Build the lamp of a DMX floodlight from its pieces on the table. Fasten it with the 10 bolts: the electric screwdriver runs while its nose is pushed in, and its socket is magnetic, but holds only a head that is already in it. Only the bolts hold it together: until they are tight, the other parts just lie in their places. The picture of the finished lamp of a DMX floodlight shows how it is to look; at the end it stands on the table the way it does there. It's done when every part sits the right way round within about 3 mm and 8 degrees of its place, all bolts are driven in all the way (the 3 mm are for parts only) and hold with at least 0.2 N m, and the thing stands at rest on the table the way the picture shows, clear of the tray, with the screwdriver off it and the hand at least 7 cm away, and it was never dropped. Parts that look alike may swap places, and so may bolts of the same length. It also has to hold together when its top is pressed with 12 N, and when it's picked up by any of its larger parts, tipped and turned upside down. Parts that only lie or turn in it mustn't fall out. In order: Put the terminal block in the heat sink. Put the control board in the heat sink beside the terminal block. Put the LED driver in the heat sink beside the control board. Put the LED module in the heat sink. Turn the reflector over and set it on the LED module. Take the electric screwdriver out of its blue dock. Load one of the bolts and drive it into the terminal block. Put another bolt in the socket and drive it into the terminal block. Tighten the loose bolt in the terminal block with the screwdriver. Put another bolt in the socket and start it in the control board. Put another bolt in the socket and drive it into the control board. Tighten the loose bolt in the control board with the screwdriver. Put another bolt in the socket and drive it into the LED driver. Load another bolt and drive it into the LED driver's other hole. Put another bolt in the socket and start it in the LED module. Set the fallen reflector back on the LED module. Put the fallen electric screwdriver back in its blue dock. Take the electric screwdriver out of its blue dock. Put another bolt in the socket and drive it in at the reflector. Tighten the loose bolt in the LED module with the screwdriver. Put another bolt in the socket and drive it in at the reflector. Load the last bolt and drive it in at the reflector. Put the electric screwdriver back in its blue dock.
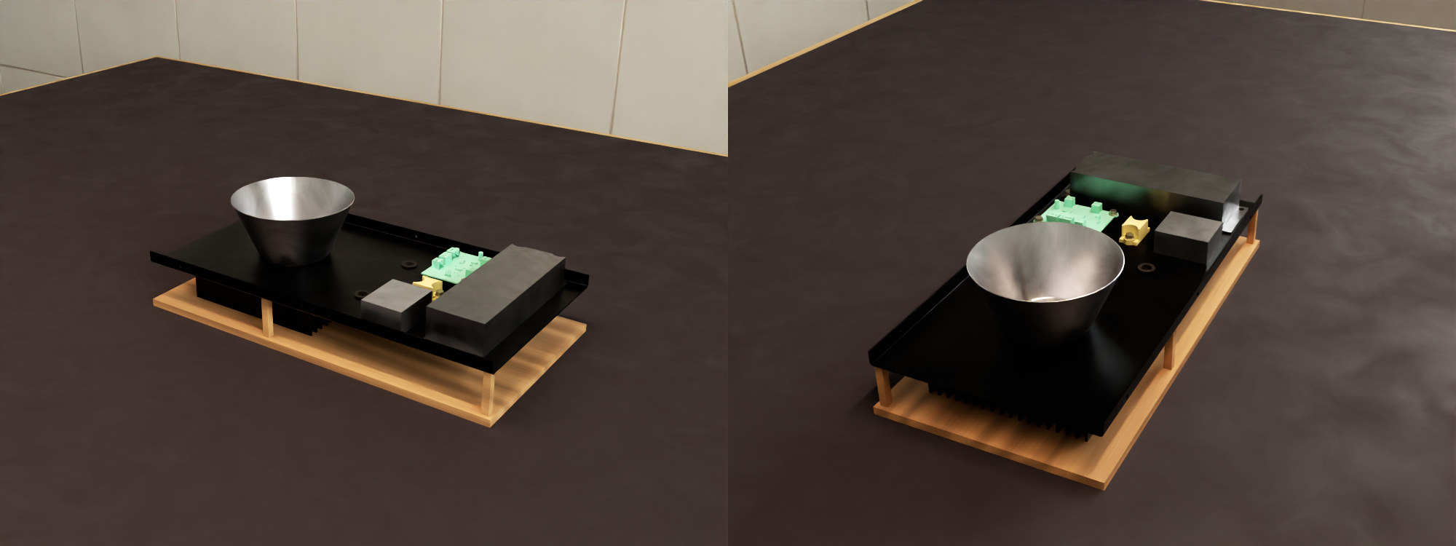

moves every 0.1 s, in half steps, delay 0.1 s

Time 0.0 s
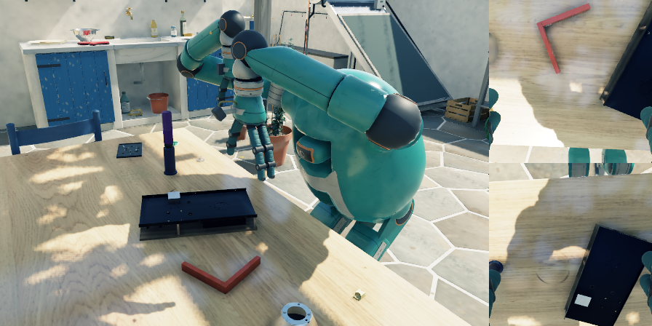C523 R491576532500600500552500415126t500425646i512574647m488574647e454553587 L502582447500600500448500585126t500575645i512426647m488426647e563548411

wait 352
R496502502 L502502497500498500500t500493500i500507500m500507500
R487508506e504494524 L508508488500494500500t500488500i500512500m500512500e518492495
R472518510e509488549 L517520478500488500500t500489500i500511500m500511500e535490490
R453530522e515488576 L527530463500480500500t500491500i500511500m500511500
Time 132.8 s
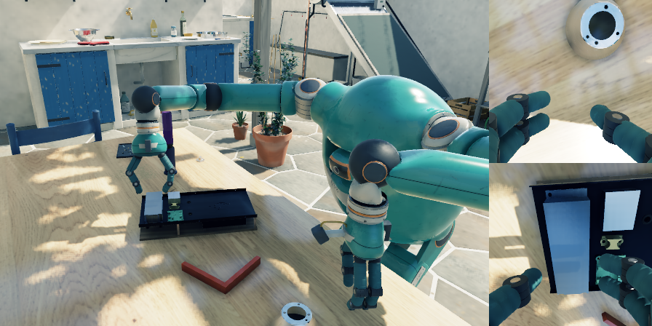C523 R438620487505597477598499518052t500465645i512534646m488534646e472576565 L548614382500600500492500600037t500527645i512473647m488473647e621564370

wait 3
Rt500495502i500505502m500505502
Rt500486503i500517503m500517503
Rt500470502i500528502m500528502
Rt500467499i500528500m500529500
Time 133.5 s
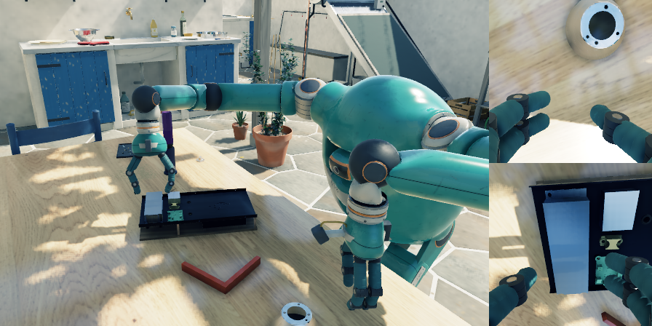C523 R439620487505597477598499519063t500459647i512540648m488540648e472576565 L548614382500600500492500600037t500527645i512473647m488473647e621564370

Ri500524497m500525497
Rt500487497
hold
Ri500503499
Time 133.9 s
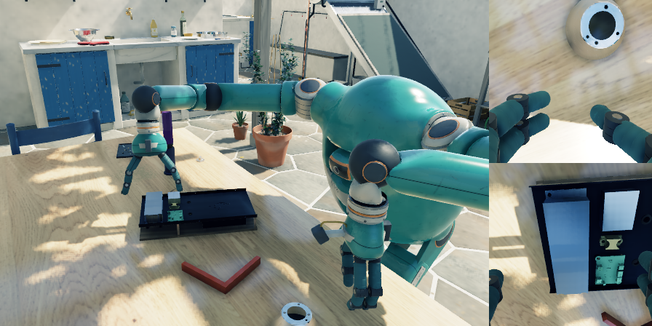C523 R439620487505597477598499519126t500427647i512571647m488572647e472576565 L548614382500600500492500600037t500527645i512473647m488473647e621564370

hold
hold
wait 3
R502496504t500509500i500492500m500492500
R504486512t500512500i500488500m500488500
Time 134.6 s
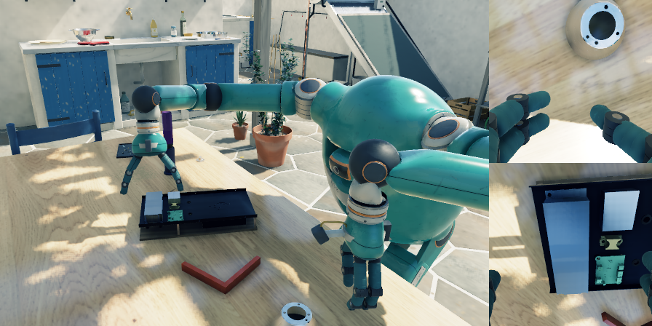C523 R439620487505597477598499519126t500425646i512574647m488574647e472576565 L548614382500600500492500600037t500527645i512473647m488473647e621564370

R516480527503502499500t500511500i500489500m500489500
R534478546503504499500t500508499i500489499m500490499
R551484564504506501500t500507500i500489500m500489500
R565490576506506499500t500506500i500489500m500489500
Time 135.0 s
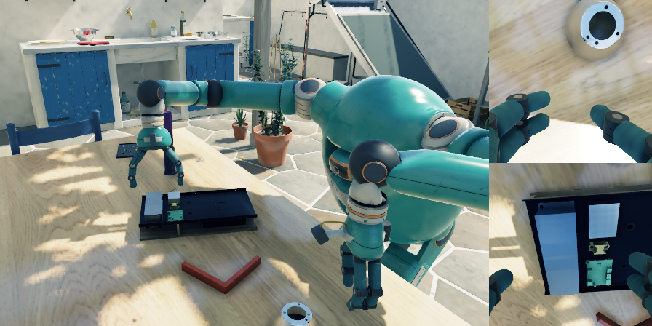C523 R442616493505597478599499517105t500438646i512560647m488560647e473574571 L548614382500600500492500600037t500527645i512473647m488473647e621564370

R572496576504506498500t500506500i500488500m500488500
R572500576504506498500t500507499i500488496m500489497
R570502579507506497500t500507500i500488492m500489493
R569500581507506497500t500508500i500487485m500487487
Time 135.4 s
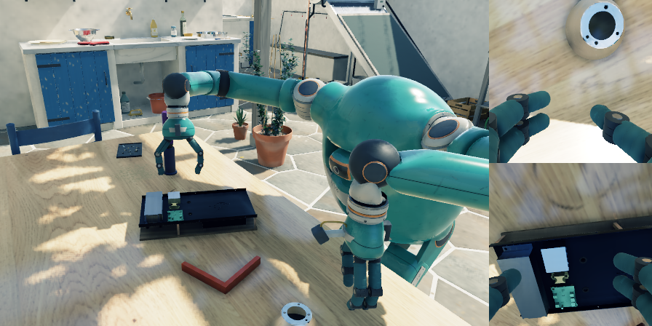C523 R457615509503598481599499512082t500446646i512545646m488546646e481568590 L548614382500600500492500600037t500527645i512473647m488473647e621564370

R562500584506506499500t500509498i500489488m500488487
R555500588506506499500t500509494i500490492m500489491
R544500593506508499500t500509490i500490497m500490496
R534500598506508499500t500511487i500490499m500491499e601414547
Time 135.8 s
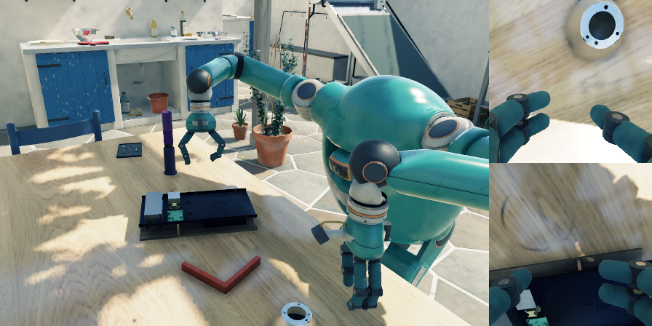C523 R469615525503599485600499508059t500455645i512531632m488531633e495555606 L548614382500600500492500600037t500527645i512473647m488473647e621563370

R519500603506506499500t500511489i500495499m500494499
R504498603504506498500t500509494i500495500m500494500
R492498604506508499500t500507498i500495500m500495500
R480500604506508499500t500505499i500496500m500496500
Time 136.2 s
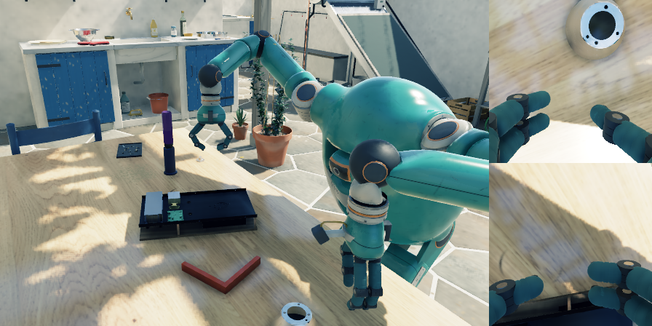C523 R474615549502599489600498502034t500470630i512522630m488522631e516538614 L548614382500600500492500600037t500527645i512473647m488473647e621564370

R469500602504506501500t500505500
R462502599506506502500t500507500
R458502597507506500500
R458500597507506500500t500505500
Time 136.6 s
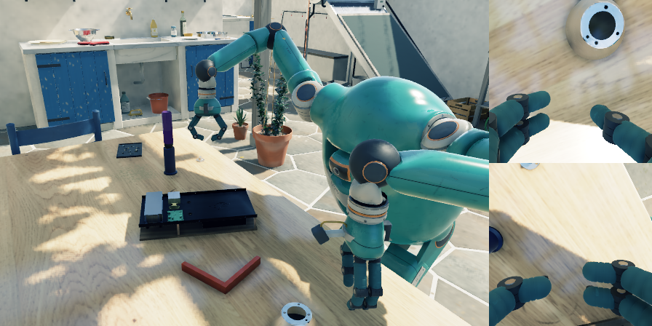C523 R468615571502600492600498497024t500477630i512518630m488518631e526533615 L548614382500600500492500600037t500527645i512473647m488473647e621564370

R459510595506506502500t500501499i500498499m500498499
R464526591506508502500t500502498i500496499m500496498
R474552573506508502500t500501500i500500501m500500499
R485578548506506502500i500501501m500501501
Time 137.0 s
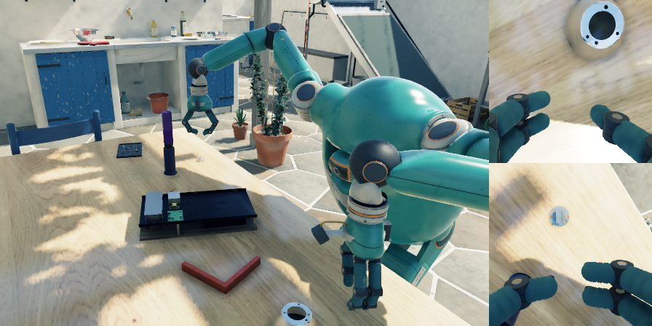C523 R460617589501600495600498492019t500481629i512517630m488517630e526533616 L548614382500600500492500600037t500527645i512473647m488473647e621564370

R495590526506506502500m500502501
R502590516506506502500
R503574509
R502552504502502501500
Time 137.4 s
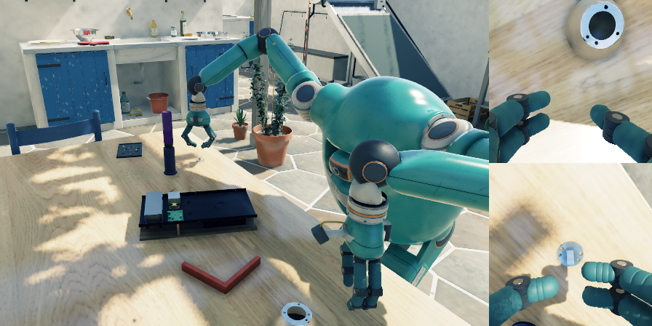C523 R458635599501600499599499487018t500481630i512517631m488517630e519538615 L548614382500600500492500600037t500527645i512473647m488473647e621564370

R500528500
hold
hold
hold
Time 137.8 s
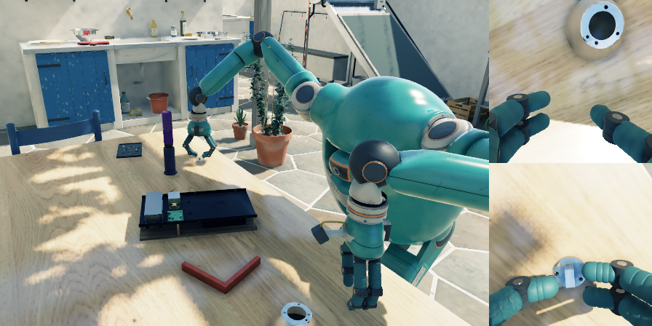C523 R458643599500600500599500486019t500481630i512517631m488517630e516540615 L548614382500600500492500600037t500527645i512473647m488473647e621564370

hold
hold
hold
R500500500
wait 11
R500502500
R500508500500498500500
R498512499500496500500
R498514499
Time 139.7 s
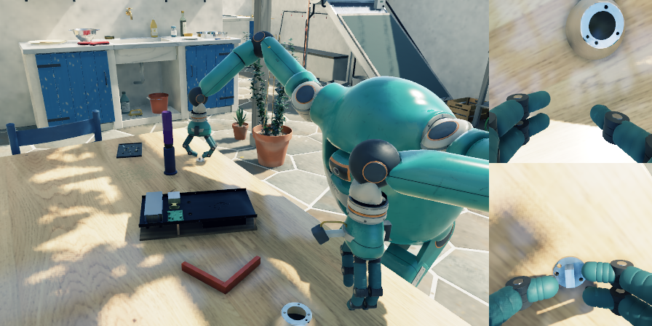C523 R458643599500600500599500486019t500481630i512517631m488517630e516540615 L548614382500600500492500600037t500527645i512473647m488473647e621564370

R500514500
hold
hold
Rt500502500i500498500m500498500
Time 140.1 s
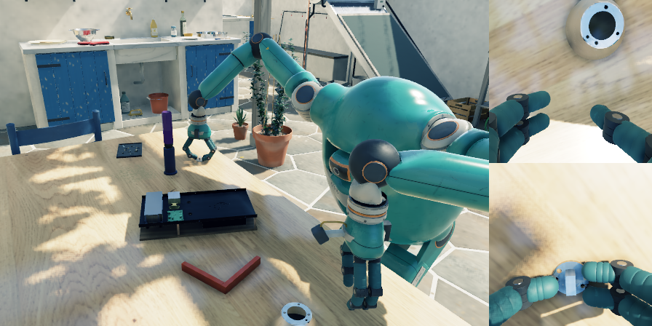C523 R458646599500600500599500488019t500481630i512517631m488517630e514541615 L548614382500600500492500600037t500527645i512473647m488473647e621564370

Rt500506500i500495500m500495500
Ri500495500
Ri500495500m500495500
Rt500503500i500495500m500495500
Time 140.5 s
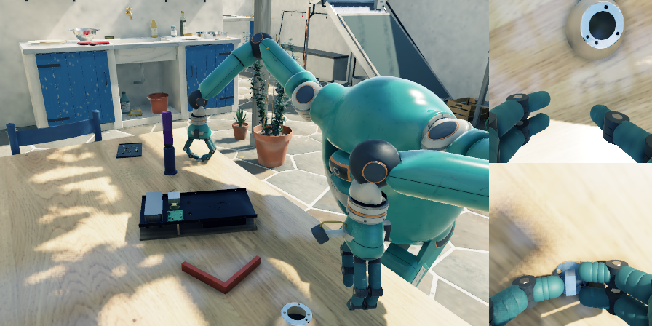C523 R458646599500600500599500488009t500487630i512513631m488513631e515541615 L548614382500600500492500600037t500527645i512473647m488473647e621564370

Rt500503500i500495500m500495500
Rt500504500i500495500m500495500
Rt500500499i500499499m500499499
Rt500502497i500498498m500498498
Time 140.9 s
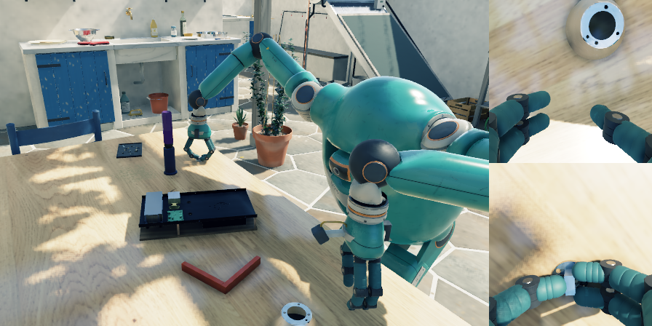C523 R458646599500600500599500488004t500488630i512509632m488509631e515541615 L548614382500600500492500600037t500527645i512473647m488473647e621564370

Rt500504496i500497497m500497497
hold
Rt500505498i500496498m500496499
hold
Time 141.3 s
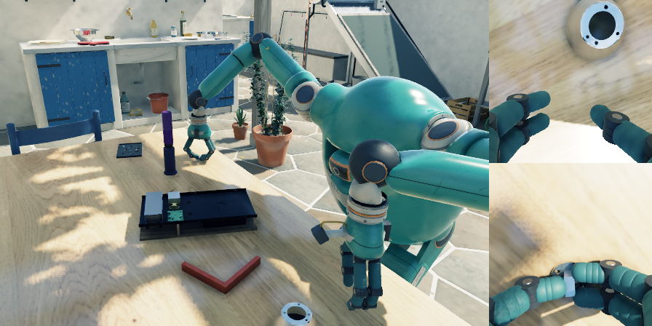C523 R458646599500600500599500488003t500489629i512509630m488509630e515541615 L548614382500600500492500600037t500527645i512473647m488473647e621564370

Rt500504498
Rm500496498
hold
hold
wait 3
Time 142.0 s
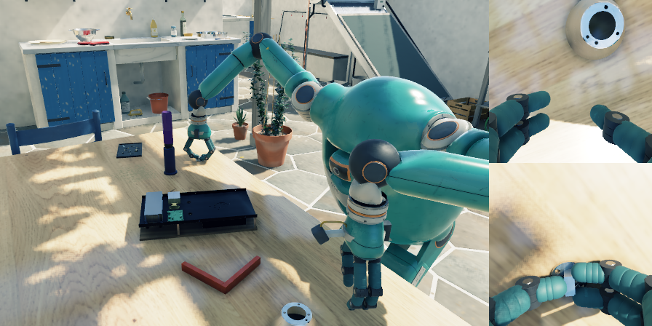C523 R458646599500600500599500488003t500489629i512509630m488509630e515541615 L548614382500600500492500600037t500527645i512473647m488473647e621564370

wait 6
Rt500504498
hold
hold
R500490500m500496497
R500476500
R501450496500506500500
R502426489500514500500m500496498
R509416472500526500500
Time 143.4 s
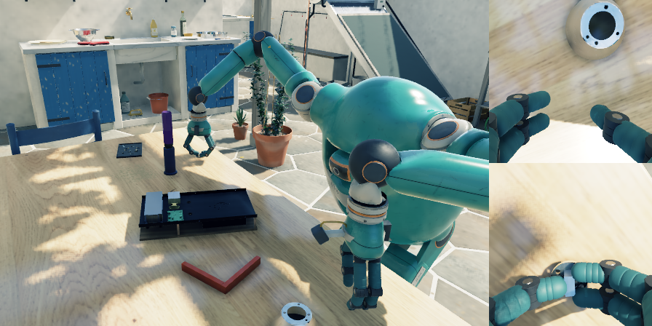C523 R458641599500600500599500486003t500489629i512509630m488509630e517539615 L548614382500600500492500600037t500527645i512473647m488473647e621564370

R515422448498534499500
R520446422498536499500
R522474404498534499500
R526494395498532499500
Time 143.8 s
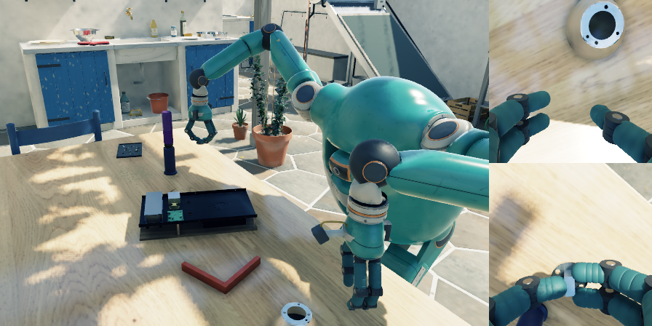C523 R460626591500600499595500467003t500489629i512509630m488509630e523533614 L548614382500600500492500600037t500527645i512473647m488473647e621564370

R525500392498532499500e471516498
R525500392498532499500
R525500392497534501500
R526500395497534501500
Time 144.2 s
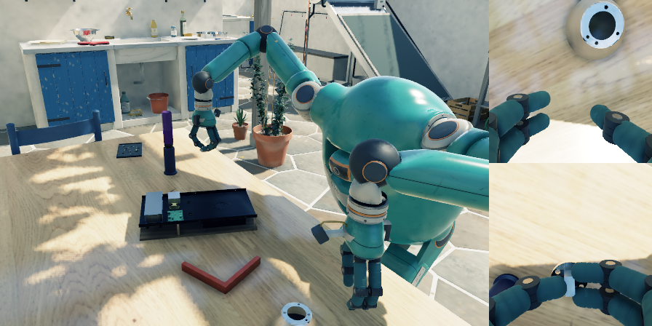C523 R466624566500600499583500444003t500489629i512509630m488509630e517536613 L548614382500600500492500600037t500527645i512473647m488473647e621564370

R526500395498532499500
R527500393498532499500
R527500393498534499500
R527500393498534499500
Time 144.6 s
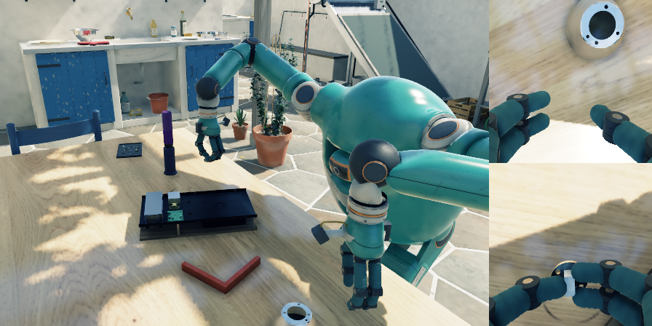C523 R471624546499600499569499428003t500489629i512509630m488509630e503548610 L548614382500600500492500600037t500527645i512473647m488473647e621564370

R527502393498532499500e412596433
R528502392498532499500
R528502392497532501500
R527504393498532499500
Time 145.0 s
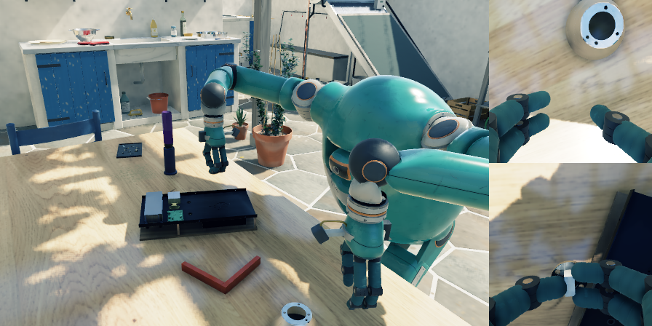C523 R477624523499600498550499414003t500489629i512509630m488509630e485568596 L548614382500600500492500600037t500527645i512473647m488473647e621563370

R526506395498534499500
R522524412498530499500
R517546437497526501500
R510550466497518501500e492528468
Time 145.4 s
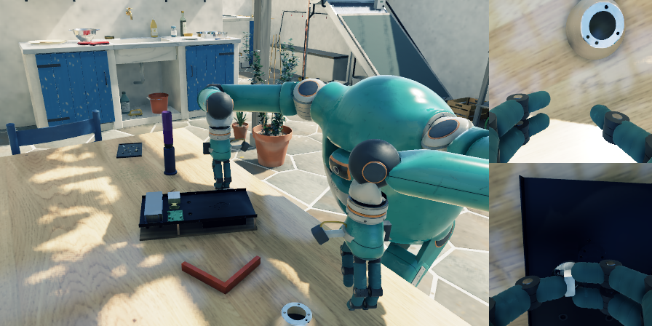C523 R484626499499600497526498403003t500489629i512509630m488509630e474580573 L548614382500600500492500600037t500527645i512473647m488473647e621564370

R504540486 Le500500500
R499522497
hold
hold
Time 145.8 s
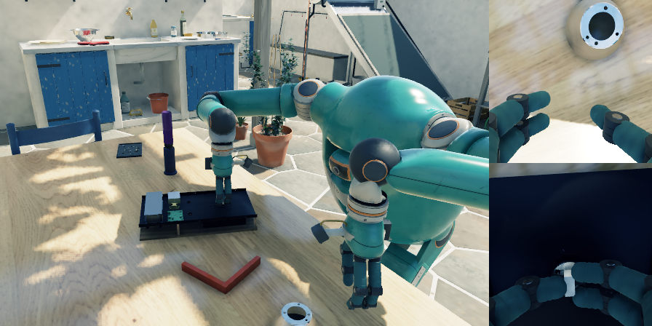C523 R485634494498600496518497402003t500489629i512509630m488509630e474584569 L548613382499600500492500600037t500527645i512473647m488473647e621563370

R500498500500500500500
hold
hold
hold
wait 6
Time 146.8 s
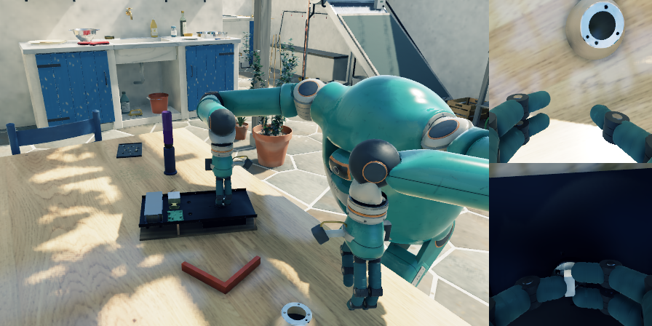C523 R485635494499600497518497402003t500489629i512509630m488509630e474584570 L548614382500600500492500600037t500527645i512473647m488473647e621564370

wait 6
R500502500
R501506498501498498500
R501510498501496498500
R498510499
R498506499
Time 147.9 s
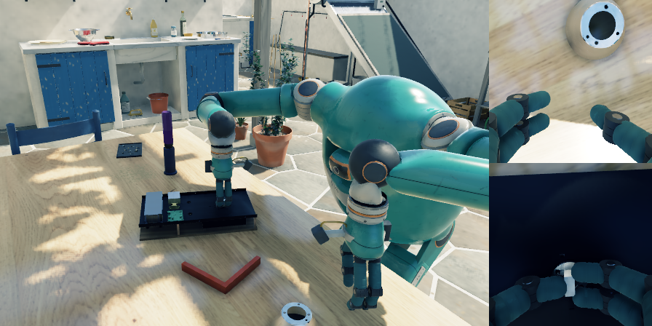C523 R485636494500600497520497402003t500489629i512509630m488509630e474585569 L548614382500600500492500600037t500527645i512473647m488473647e621564370

R500502500
hold
hold
hold
hold
hold
Rt500503499
Ri500496498
hold
hold
hold
hold
hold
hold
Rt500504498
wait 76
Rt500502499i500497499m500497499 L497502501500498500500m500501500
Rt500501500i500499500m500499500 L492506502500492500500
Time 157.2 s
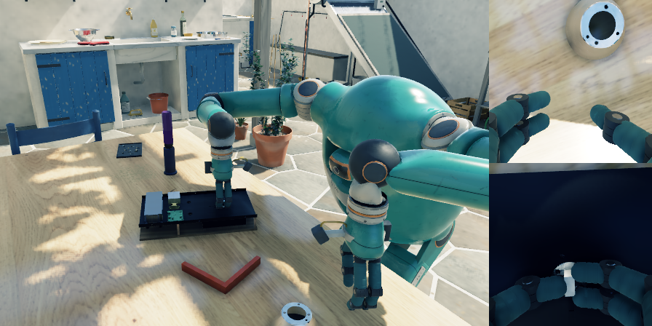C523 R485636494500600497520497402003t500489629i512509630m488509630e474585569 L548614382500600500492500600037t500527645i512473647m488473647e621564370

Rt500499500i500501500m500501500 L484512502500482500500
Rt500497500i500503500m500503500 L472522503501466498500
R500496500t500496500i500504500m500504500 L461530505501454498500
R500484500t500495500i500506500m500505500 L453536505500446500500
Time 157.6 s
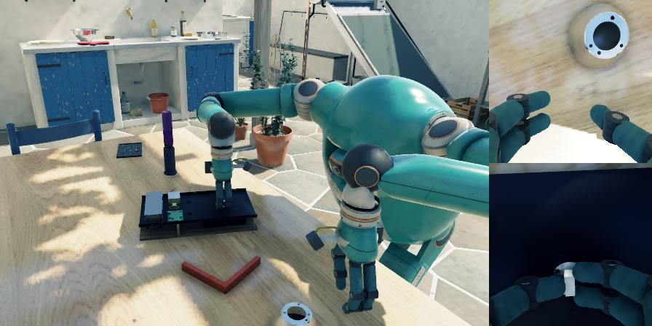C523 R485636494500600497520497402006t500487630i512510631m488510630e474585569 L545616383500600501478499598037t500527645i512473647m488474647e618566370

R497466505t500497500m500504500 L453540505500442500500
R486446517m500503500 L455538507501444498500
R474436536 L461536505501454498500
R456446560503500499500 L476532504500472500500
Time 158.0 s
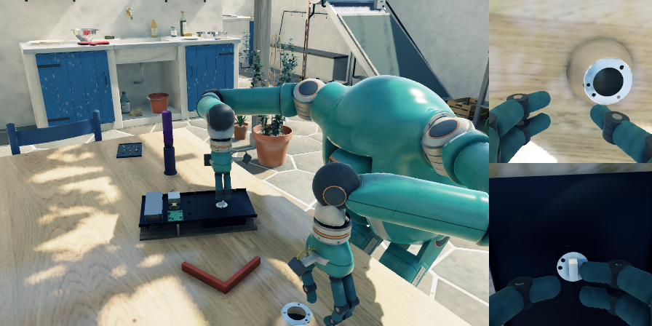C523 R484630495499600497520497402015t500483629i512516631m488515630e474582571 L535625384501600502441499581037t500527645i512473647m488474647e607573369

R444462578 L490526501499486502500
R441476586 L498514499
R440482588
R438484588503500499500
